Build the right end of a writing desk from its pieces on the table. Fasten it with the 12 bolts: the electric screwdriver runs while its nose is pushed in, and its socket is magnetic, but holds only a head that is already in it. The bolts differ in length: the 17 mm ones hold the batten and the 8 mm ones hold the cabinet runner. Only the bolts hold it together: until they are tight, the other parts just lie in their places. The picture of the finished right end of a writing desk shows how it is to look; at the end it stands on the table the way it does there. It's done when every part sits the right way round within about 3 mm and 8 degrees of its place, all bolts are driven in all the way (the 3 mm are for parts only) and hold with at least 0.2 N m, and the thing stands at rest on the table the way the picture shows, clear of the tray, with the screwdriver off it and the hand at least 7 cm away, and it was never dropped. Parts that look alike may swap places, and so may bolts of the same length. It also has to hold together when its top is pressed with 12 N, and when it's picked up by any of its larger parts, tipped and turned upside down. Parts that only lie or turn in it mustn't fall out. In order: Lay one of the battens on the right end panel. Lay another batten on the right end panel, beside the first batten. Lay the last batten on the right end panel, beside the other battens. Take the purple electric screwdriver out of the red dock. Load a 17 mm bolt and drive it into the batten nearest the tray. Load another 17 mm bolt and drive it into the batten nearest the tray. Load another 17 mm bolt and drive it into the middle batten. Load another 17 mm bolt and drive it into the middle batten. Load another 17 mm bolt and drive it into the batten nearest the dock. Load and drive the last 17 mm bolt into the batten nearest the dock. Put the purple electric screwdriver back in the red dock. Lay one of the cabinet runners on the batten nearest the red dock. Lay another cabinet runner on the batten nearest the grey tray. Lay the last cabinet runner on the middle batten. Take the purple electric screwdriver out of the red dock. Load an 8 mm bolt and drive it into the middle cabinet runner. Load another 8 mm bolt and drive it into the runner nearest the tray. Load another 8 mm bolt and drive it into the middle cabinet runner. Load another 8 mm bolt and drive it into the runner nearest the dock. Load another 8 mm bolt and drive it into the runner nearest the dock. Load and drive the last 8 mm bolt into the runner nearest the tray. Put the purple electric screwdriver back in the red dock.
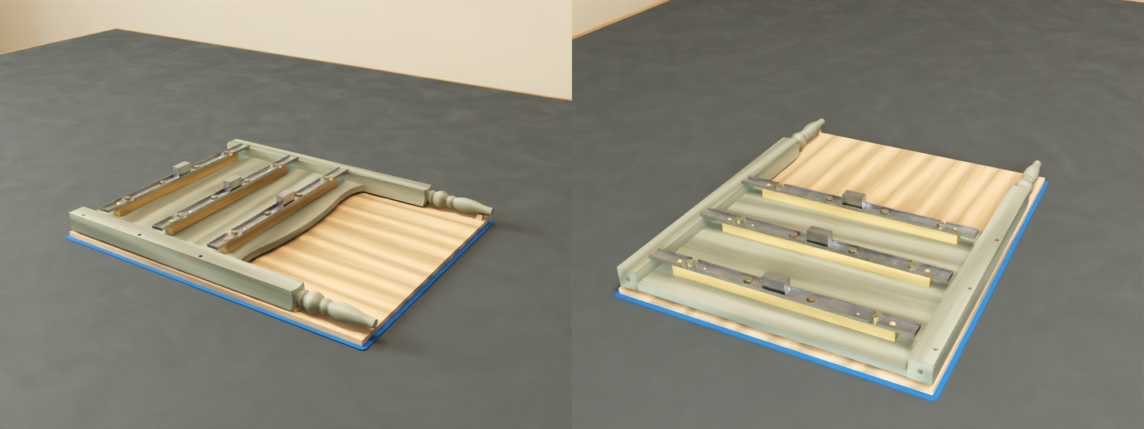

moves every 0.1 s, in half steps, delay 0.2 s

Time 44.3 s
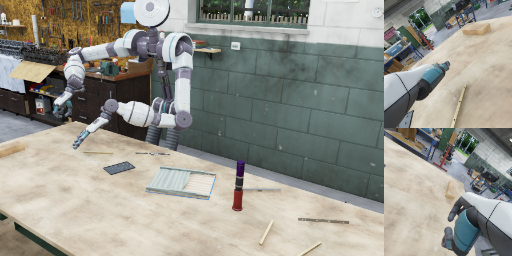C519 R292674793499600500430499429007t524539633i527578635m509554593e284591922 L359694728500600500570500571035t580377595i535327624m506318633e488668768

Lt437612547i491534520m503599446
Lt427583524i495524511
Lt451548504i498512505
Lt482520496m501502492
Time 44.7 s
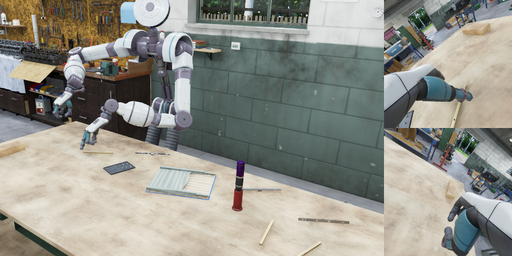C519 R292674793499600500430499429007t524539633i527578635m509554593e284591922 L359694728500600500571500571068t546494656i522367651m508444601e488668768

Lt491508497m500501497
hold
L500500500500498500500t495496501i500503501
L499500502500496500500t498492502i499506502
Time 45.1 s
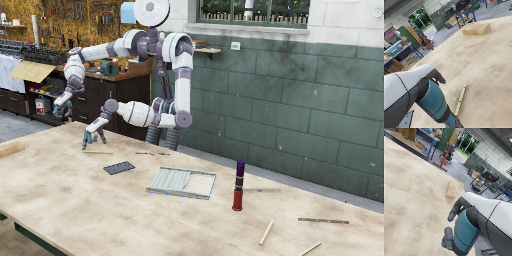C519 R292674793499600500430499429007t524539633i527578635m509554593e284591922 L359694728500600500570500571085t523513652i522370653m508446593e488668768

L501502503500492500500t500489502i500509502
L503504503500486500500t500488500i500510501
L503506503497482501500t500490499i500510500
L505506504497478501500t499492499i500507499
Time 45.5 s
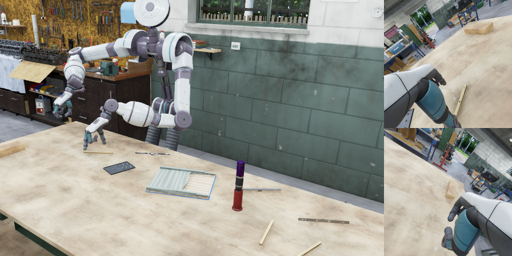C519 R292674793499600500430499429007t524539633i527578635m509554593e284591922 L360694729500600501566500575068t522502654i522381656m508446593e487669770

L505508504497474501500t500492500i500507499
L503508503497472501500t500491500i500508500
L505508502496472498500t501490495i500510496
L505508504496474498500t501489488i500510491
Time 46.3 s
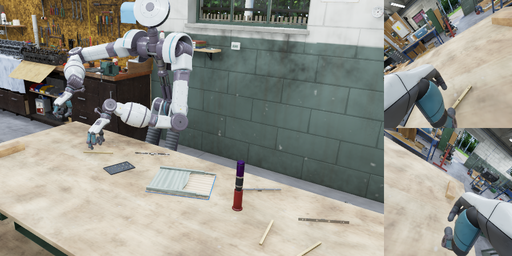C519 R292674793499600500430499429007t524539633i527578635m509554593e284591922 L361697730499600497533503594032t524479638i523406640m508446593e480675781

L502506505496472500500t500490497i501510499
L505506504497472501500t500491499i501511500
L505506504498474499500i500505500
L503508503498474499500t500496500i500505500
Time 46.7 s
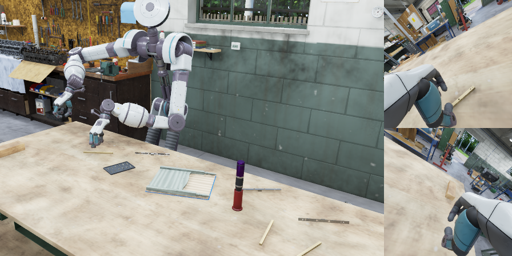C519 R292674793499600500430499429007t524539633i527578635m509554593e284591922 L362699731499600496516505599019t524470634i525416635m508446593e477676785

L502510505498476499500t500494500i500502500
L503516503496478498500t501501499i501505498m500500499
L503522503496484500500t501493496i502512495m500500497e490502513
L505526504498490499500t502485493i504519491m500501496
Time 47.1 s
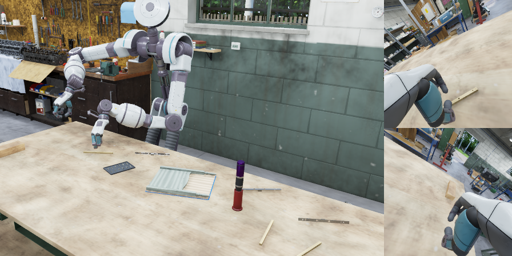C519 R292674793499600500430499429007t524539633i527578635m509554593e284591922 L363701732500600494496506600009t524463633i526422635m508446593e470678792

L504526502500494500500t502482492i504517491m500500496
L502522501t499503503i498490504m500499503
L500514500i497486507m500499504
hold
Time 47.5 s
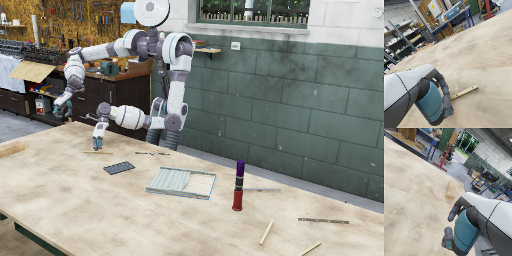C519 R292674793499600500430499429007t524539633i527578635m509554593e284591922 L364706732500600494491506599000t526452628i531437629m508446589e470679793

Li497495502
hold
hold
hold
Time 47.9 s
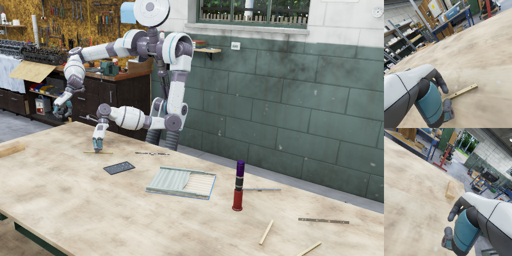C519 R292674793499600500430499429007t524539633i527578635m509554593e284591922 L364707732500600493491507599007t524462633i526422635m508446593e470679794

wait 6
L499506502
L499510502
L501512503
L499510502
hold
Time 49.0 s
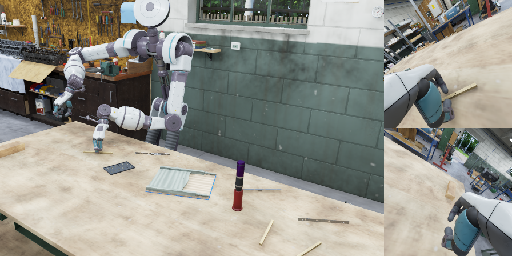C519 R292674793499600500430499429007t524539633i527578635m509554593e284591922 L364708732500600493491507599007t524462633i526422635m508446593e471679794

hold
hold
hold
hold
L500502500
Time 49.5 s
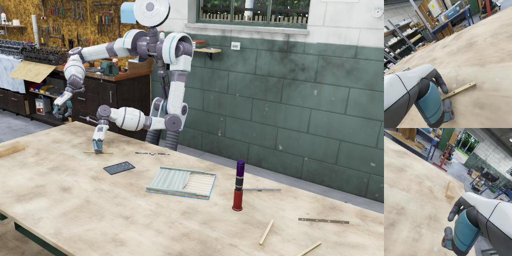C519 R292674793499600500430499429007t524539633i527578635m509554593e284591922 L363709733500600493491507599007t524462633i526422635m508446593e471679795

hold
L500504500
L500504500
L500504500
L500504500
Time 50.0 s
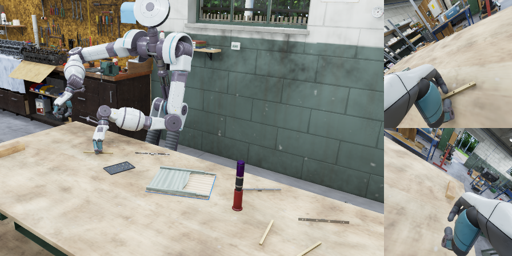C519 R292674793499600500430499429007t524539633i527578635m509554593e284591922 L363710733500600493491507599007t524462633i526422635m508446593e471679795

Lt500499500
hold
Lt500496501i500504500
Lt500498500i500502499m500500499
Lt501497499i501504498m500500496
Lt501497499i501503499
Li500503499m500500496
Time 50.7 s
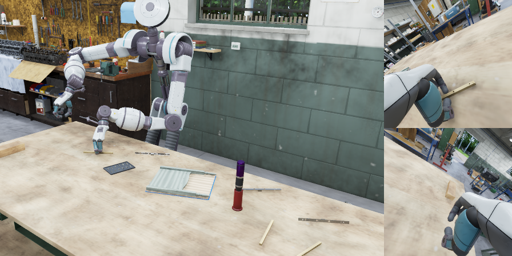C519 R292674793499600500430499429007t524539633i527578635m509554593e284591922 L363710733500600494491506599003t524459633i526424635m508446593e471679795

Lt500498500m500500496
Lt500498500m500500496
Li500501500m500500496
Lt500498500i500502500m500500496
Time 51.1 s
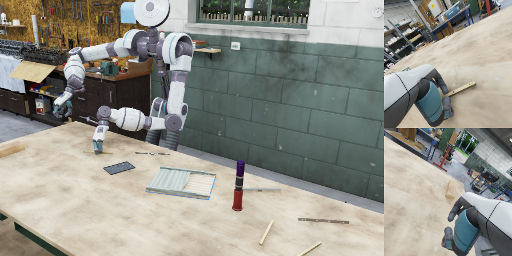C519 R292674793499600500430499429007t524539633i527578635m509554593e284591922 L363711733500600493491506599000t525456632i527428634m508445588e471679795

Lm500500496
L500502500t500498500m500500496
Li500502500m500499497
L500504500t500498500
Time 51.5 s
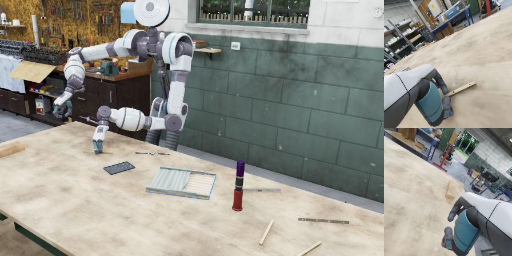C519 R292674793499600500430499429007t524539633i527578635m509554593e284591922 L363710733500600493491507599000t525455632i527429634m508445583e471679795

hold
Li500502499
hold
hold
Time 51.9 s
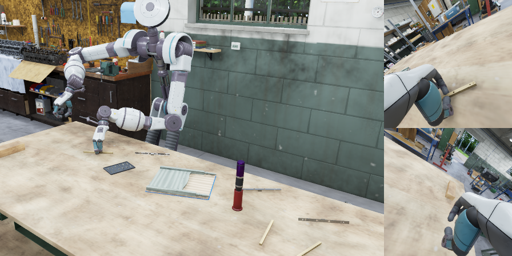C519 R292674793499600500430499429007t524539633i527578635m509554593e284591922 L363711733500600493491507599000t524454632i527429634m508444580e471679795

Lt500498500
L500502500
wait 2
Li500503499
hold
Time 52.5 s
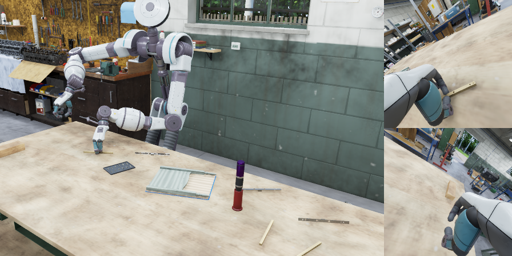C519 R292674793499600500430499429007t524539633i527578635m509554593e284591922 L363711733500600493491507599000t524454632i527429634m508444580e471679795

Le410528705
hold
L512498503t500497499e439514639
L513484499e493500525
L516468483496502498500e530500452
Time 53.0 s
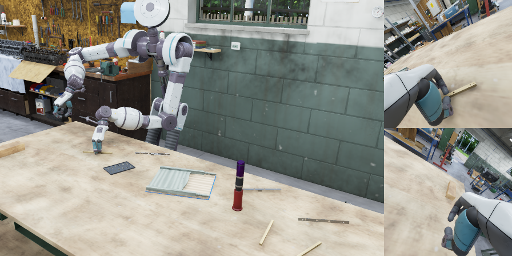C519 R292674793499600500430499429007t524539633i527578635m509554593e284591921 L363710733499600495491505599000t524454632i527429635m508444580e459683820

L525460474498508499500e551498422
L539458463500516500500t501497499e574494404
L552464453500524500500
L567476445500532500500e598490434
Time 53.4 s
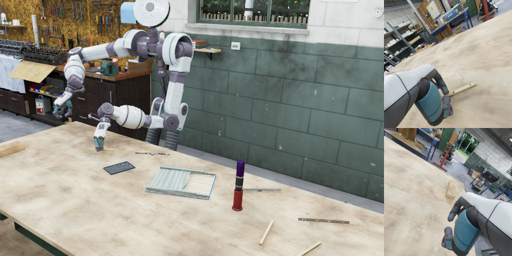C519 R292674793499600500430499429007t524539633i527578635m509554593e284591922 L368702728500600493497507600000t524454632i527429635m508444580e469682806

L576488438502538501500
L582494430502542501500
L582496430502542501500
L581496431501542503500e622460439
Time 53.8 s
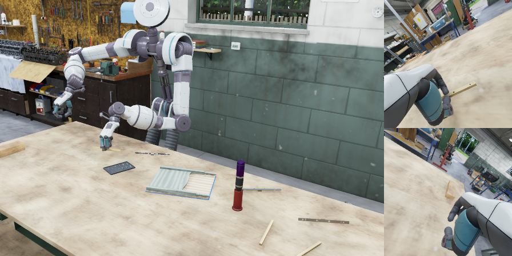C519 R292674793499600500430499429007t524539633i527578635m509554593e284591922 L384699716499600493523507597000t525454632i527429635m508444580e491679793

L581496433501542503500
L580496429501542503500
L580496429502542501500
L581496427502542501500
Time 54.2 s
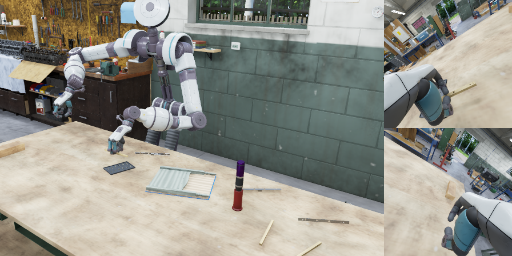C519 R292674793499600500430499429007t524539633i527578635m509554593e284591922 L400699702497600494551507585000t525454633i527429635m508444580e516670780

L580496429501542503500
L580496429503542503500
L581496431503542503500
L582496430501540503500
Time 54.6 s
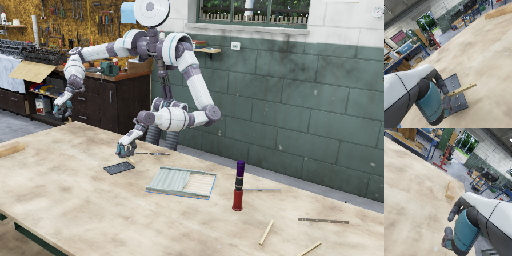C519 R292674793499600500430499429007t524539633i527578635m509554593e284591922 L415698689496600495572507569000t525454633i527429635m508444580e531658771

L580496429502540501500
L579494426502542501500
L580494429501542503500
L580496429501540503500e492476470
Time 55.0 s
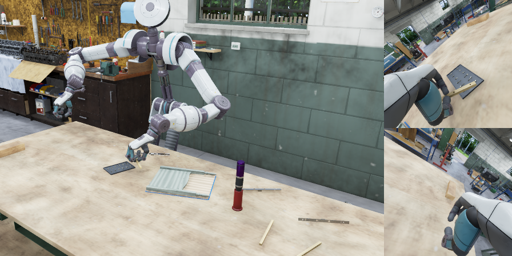C519 R292674793499600500430499429007t524539633i527578635m509554593e284591922 L434697673494600497591506540000t525454633i527429635m508444580e546638758

L578496430502540501500
L576498433502540501500
L574498433500540500500
L563506443501534498500
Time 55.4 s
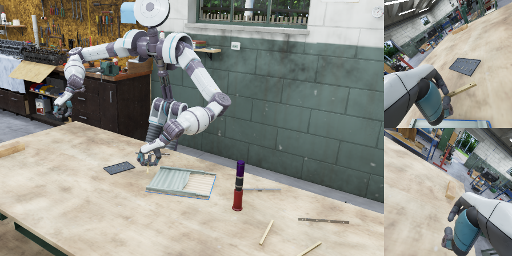C519 R292674793499600500430499429007t524539633i527578635m509554593e284591922 L451697659492600500599508512000t525454633i527429635m508444580e542633751

L549516454501526498500
L534524469501516498500
L522528481502508496500
L510526492
